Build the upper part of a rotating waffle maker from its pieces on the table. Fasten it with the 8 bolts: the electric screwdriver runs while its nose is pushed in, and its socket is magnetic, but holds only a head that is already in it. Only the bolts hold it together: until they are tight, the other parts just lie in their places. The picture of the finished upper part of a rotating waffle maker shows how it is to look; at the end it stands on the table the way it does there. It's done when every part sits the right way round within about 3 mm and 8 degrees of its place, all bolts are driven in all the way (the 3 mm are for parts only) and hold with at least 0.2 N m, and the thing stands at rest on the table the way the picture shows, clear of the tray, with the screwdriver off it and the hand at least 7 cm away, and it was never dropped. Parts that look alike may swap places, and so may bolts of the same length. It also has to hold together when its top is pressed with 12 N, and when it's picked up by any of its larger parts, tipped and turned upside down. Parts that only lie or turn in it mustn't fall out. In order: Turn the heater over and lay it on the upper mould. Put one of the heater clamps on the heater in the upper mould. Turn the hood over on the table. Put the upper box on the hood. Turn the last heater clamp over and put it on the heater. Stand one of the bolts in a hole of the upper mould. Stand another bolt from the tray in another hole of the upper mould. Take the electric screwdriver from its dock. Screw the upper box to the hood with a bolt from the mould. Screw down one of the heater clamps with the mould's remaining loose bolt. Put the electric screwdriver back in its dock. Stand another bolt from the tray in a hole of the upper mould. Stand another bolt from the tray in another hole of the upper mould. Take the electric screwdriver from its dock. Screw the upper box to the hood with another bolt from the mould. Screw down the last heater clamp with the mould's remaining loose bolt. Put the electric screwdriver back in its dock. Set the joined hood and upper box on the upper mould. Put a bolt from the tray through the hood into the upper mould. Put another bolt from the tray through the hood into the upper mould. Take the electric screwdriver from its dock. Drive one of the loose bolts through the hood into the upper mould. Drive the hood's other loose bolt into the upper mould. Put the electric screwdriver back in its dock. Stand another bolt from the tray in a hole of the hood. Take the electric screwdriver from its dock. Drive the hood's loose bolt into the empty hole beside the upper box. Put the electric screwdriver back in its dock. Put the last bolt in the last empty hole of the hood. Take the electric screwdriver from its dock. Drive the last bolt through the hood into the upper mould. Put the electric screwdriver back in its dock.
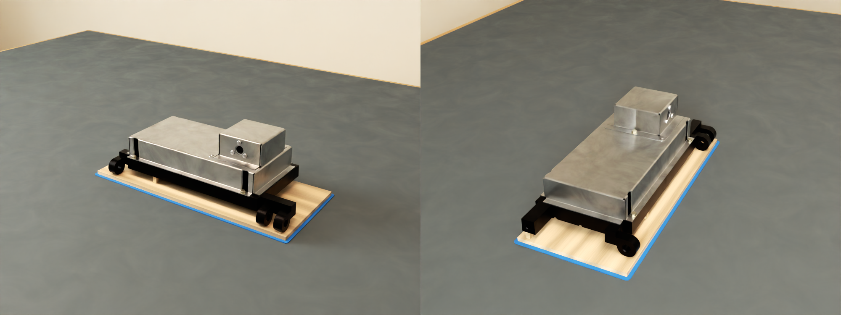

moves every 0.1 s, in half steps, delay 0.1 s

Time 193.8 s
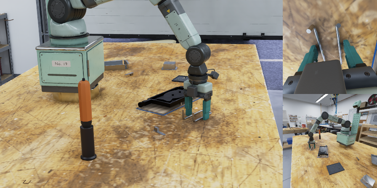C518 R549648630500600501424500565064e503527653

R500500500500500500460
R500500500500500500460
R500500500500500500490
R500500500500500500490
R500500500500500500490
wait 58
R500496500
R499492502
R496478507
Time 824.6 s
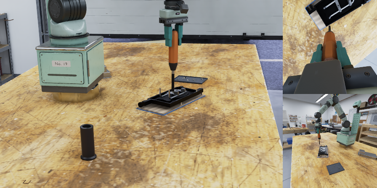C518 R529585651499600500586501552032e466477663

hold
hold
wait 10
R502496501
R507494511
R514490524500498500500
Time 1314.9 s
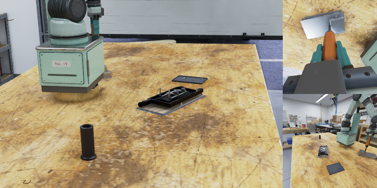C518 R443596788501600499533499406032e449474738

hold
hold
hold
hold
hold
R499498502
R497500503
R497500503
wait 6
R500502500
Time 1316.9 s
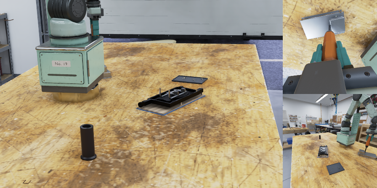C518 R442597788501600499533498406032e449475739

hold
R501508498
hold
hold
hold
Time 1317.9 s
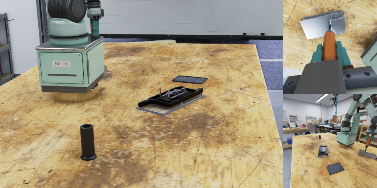C518 R442598788501600499533499406032e449475739

hold
hold
hold
R501508498
hold
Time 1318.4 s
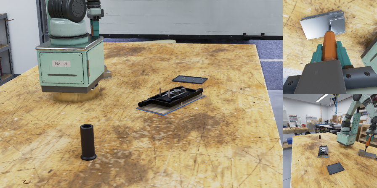C518 R442598788501600499533499406032e449475739

R501508498
hold
hold
R500508500
hold
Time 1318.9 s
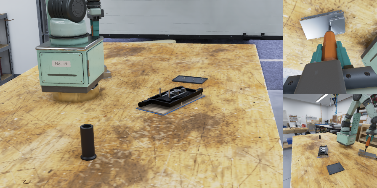C518 R442598788501600499533498406032e450475739

hold
R501508498
hold
hold
hold
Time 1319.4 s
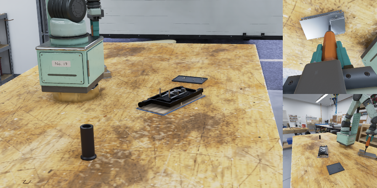C518 R442598788501600499533499406032e450475739

hold
hold
hold
hold
hold
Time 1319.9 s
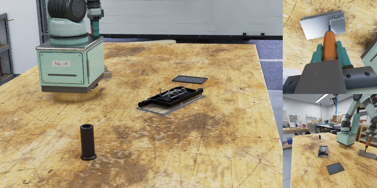C518 R442598788501600499533499406032e450475739

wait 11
R500500500500500500500
R499496504497500500500
R494496516488500495500
R489500532478500492500
R484506544472500490500
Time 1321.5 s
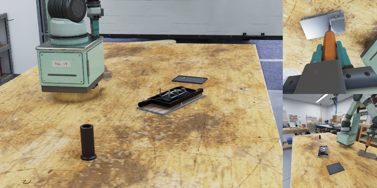C518 R442597791503600492533492406032e449478745

R482508550470500489500
R482512550470500489500
R482514550469500490500
R482516550472500490500
R484516544475500490500
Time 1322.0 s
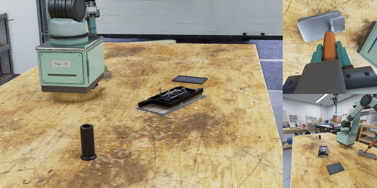C518 R437601805514591460530458414032e444496766

R489506532484500494500
R493492521491500498500
R495474519
R492466519
R492464519
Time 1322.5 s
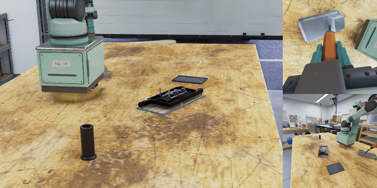C518 R435598811516587453529451418032e441503772

R494472513
R498484506
hold
R500498500
hold
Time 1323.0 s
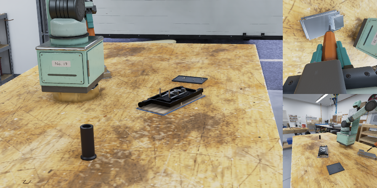C518 R434594813516587453529451418032e440502772

hold
hold
R500498500498500499500
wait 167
R508494496501502498500
R522488492503506497500
R545480483505512497500
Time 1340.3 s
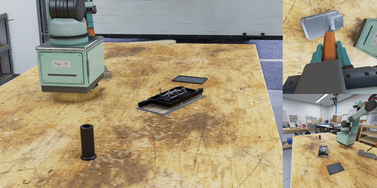C518 R435594812516587453527451417032e441501771

R565474471508516494500
R580474460509520492500
R583474452510522490500
R587476445512524492500
R586476439512524492500
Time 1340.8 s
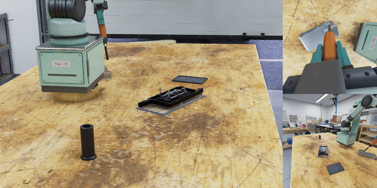C518 R456588801514590460508458409032e449488758

R586480436511526493500
R582482435509524492500
R583484434509524492500
R580486434511524493500
R580486431511526493500
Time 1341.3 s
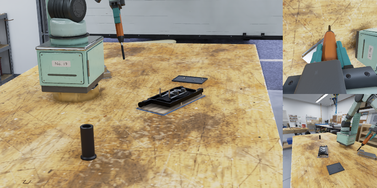C518 R476584785512593466487467406032e454478742

R576486433511524493500
R574486432509524495500
R578488427509526495500
R577490426509526495500
R575492427509524495500
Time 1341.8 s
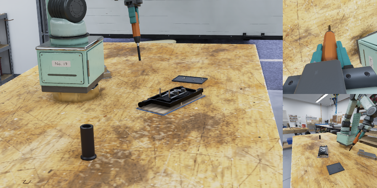C518 R496581766509596473464478409032e457473729

R574492426511524496500
R575494422510526498500
R573496423508526496500
R575496422508526496500
R572494422510526498500
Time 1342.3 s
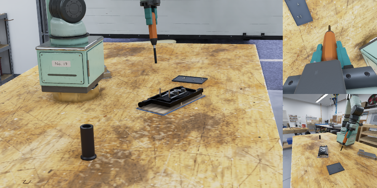C518 R517581744506598481441488420032e462472719

R572492419510526498500
R569494419510526498500e532506461
R569496417508526499500
R565498414508526499500
R565500411508526499500
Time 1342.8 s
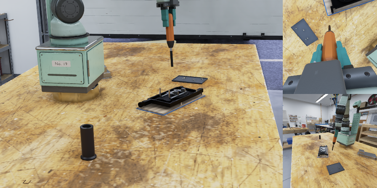C518 R533580725504599488425495434032e470473709

R558502413508526499500
R555506411508526499500
R552508411508526499500
R549508409507526501500
R538512412506524502500
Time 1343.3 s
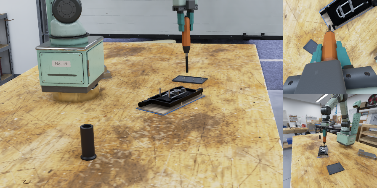C518 R549582699502600496411500455032e480479699

R530516416506522502500
R519516436504516501500
R510512459503510500500
R504506483503506500500
hold
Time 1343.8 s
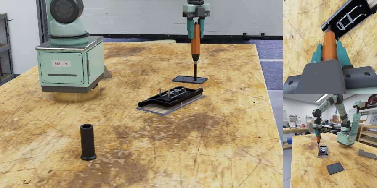C518 R554586684500600500405500467032e485483692

R500498500500500500500
hold
hold
hold
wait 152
R500500500500504500500
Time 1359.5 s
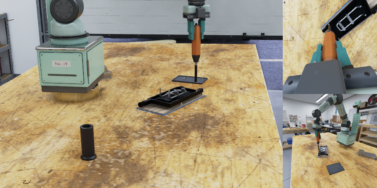C518 R554586684500600500405500467032e485483692

R502500501500508500500
R504506501500514500500
R504512501500518500500
R503522500500516500500
R502528501500512500500
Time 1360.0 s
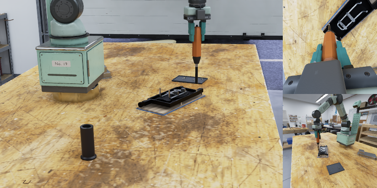C518 R554590684500600500402500480032e487485693

R502528501500508500500
R500520503
R499510502
R500502500
hold
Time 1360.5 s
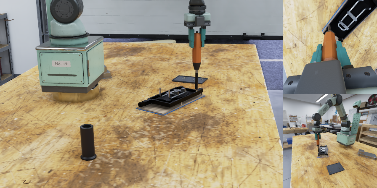C518 R554594685500600500402500482032e490487694

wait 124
R497498500
R496498502500500497500
hold
hold
hold
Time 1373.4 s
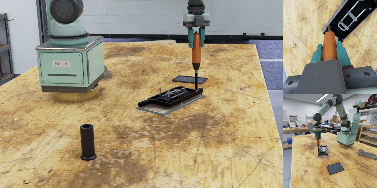C518 R554594685501600500402501482032e489486694

hold
hold
hold
hold
hold
hold
hold
hold
hold
hold
hold
hold
hold
hold
hold
hold
hold
R501498498
R503498497
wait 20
R499496502
hold
hold
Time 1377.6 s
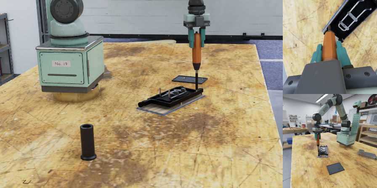C518 R554594685501600500402501482032e489486694

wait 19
R499498502
R499500502
hold
R500502500
hold
R500500500
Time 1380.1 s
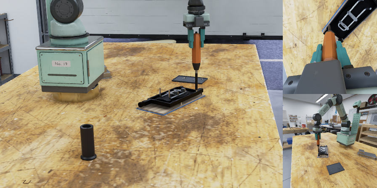C518 R554595685501600500402501482032e489486694

R500498500
hold
hold
hold
hold
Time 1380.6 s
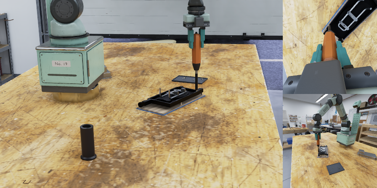C518 R554595685501600500402501482032e489486694

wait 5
R502500501
hold
R500500500
R497500500
hold
